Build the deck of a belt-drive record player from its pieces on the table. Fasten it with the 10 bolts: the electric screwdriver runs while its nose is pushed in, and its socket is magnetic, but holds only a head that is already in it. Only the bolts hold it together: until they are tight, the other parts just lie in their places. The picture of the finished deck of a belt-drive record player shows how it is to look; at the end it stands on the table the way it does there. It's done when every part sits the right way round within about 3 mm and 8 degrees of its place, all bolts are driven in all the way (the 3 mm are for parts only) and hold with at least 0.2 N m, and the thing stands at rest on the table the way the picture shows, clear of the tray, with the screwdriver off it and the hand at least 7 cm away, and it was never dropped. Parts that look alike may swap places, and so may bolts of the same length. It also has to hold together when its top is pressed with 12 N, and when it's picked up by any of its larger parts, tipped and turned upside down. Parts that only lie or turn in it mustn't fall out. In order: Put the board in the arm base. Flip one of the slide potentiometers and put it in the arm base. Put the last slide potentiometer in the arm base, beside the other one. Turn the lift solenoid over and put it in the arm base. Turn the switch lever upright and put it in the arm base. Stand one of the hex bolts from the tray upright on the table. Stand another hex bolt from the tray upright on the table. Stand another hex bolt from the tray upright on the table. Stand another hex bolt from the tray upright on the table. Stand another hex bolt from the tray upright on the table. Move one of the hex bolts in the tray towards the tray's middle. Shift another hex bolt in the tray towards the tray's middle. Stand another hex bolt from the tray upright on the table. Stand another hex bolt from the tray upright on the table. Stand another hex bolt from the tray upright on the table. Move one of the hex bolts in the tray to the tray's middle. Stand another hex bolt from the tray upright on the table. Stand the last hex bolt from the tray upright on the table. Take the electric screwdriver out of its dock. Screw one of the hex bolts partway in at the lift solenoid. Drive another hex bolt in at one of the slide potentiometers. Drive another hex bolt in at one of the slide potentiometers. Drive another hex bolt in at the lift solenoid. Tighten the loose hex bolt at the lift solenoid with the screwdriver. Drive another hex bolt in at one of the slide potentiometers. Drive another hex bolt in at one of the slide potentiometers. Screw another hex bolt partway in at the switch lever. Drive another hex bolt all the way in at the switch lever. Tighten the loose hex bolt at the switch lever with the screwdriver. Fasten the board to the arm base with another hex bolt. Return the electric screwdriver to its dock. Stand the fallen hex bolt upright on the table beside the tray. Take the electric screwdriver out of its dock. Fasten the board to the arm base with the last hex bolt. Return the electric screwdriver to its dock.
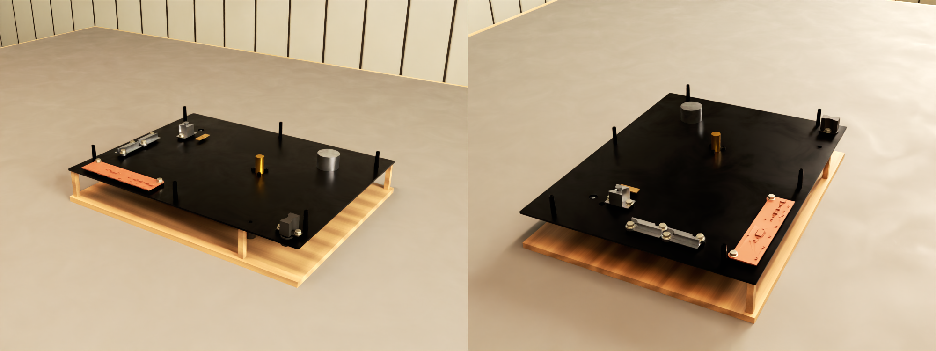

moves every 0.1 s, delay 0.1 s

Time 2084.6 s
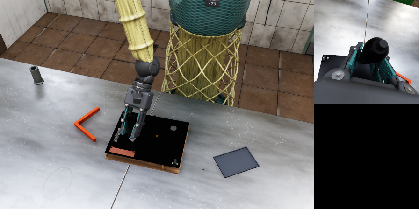C546 R479701414473576441410502543029e466549494

hold
R500500500
R500500501
R500501501
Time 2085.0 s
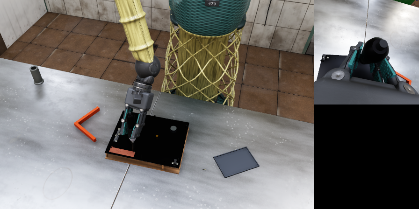C546 R479702414473576441410502543029e466549493

hold
R500501500
hold
R501501500
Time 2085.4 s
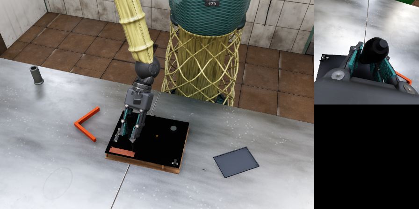C546 R479702414473576441410502543029e466550493

R501501500
hold
R500499500
hold
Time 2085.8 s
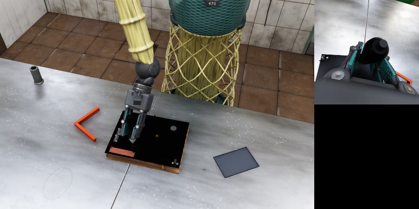C546 R479703414473576441410502543029e466551492

hold
R501499501
hold
hold
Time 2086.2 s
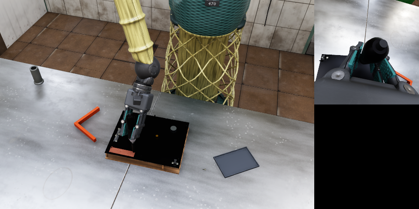C546 R479703414473576441410502543029e466550493

hold
R500500500
hold
R500501501
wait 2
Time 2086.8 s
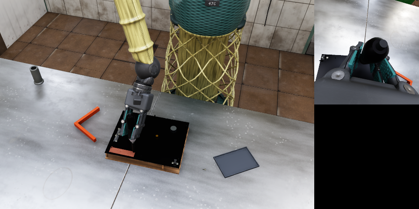C546 R479703414473576441410502543029e466551493

R500501500
hold
hold
hold
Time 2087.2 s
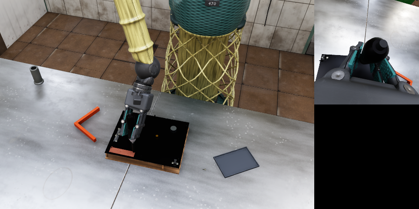C546 R479703414473576441410502543029e465551493

hold
R501500500
hold
R502500501
hold
R500500502
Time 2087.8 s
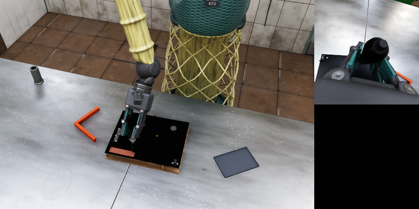C546 R480703414473576441410501543029e466551492

hold
R499500501
R499500499
R500500499
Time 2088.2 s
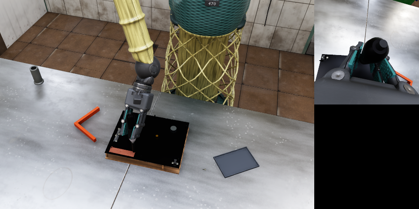C546 R479703415473576441410502543029e465551493

R501500499
hold
R502500500
hold
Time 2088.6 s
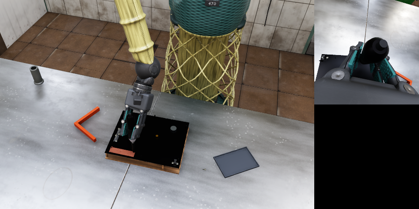C546 R479703414473576441410502543029e466550492

R502500501
R501500501
R500500501
hold
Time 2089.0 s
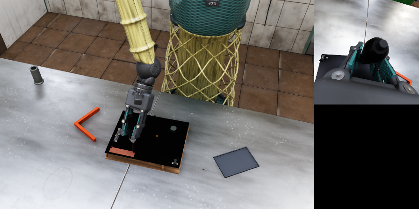C546 R480703414473576441410501543029e467551492

hold
R500502500
R500503500
R500504500
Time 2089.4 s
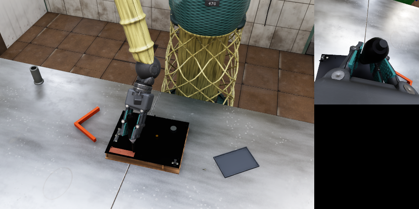C546 R480703414473576441410502543029e466551492

hold
hold
hold
R500502500
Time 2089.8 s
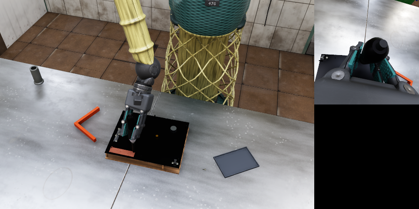C546 R480703414473576441410502543029e466551492

hold
hold
hold
hold
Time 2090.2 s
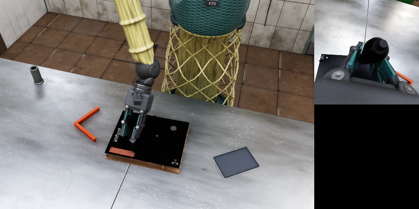C546 R479703414473576441410502543029e466551492

hold
hold
hold
hold
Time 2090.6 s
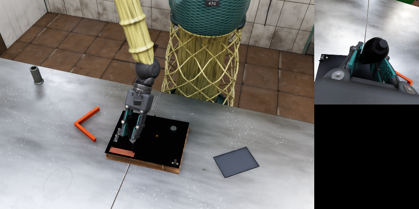C546 R479703414473576441410502543029e466551492

hold
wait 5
R501503501
hold
hold
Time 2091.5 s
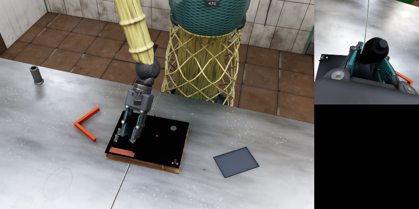C546 R480703414473576441410502543029e466551492

R500502500
hold
R500503500
hold
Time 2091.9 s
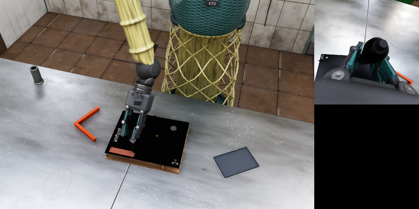C546 R480704414473576441410502543029e466551492

hold
hold
hold
hold
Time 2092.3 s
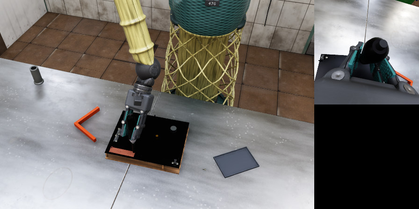C546 R480704414473576441410502543029e466551492

hold
R500503500
hold
hold
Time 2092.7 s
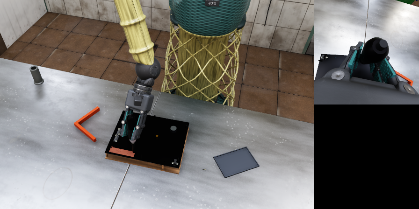C546 R480704414473576441410502543029e466552492

hold
hold
R500503501
hold
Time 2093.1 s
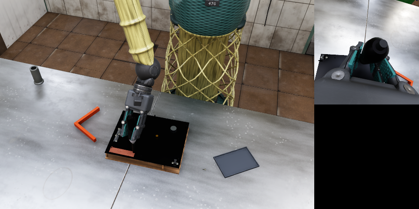C546 R480704414473576441410502543029e466552492

hold
hold
hold
hold
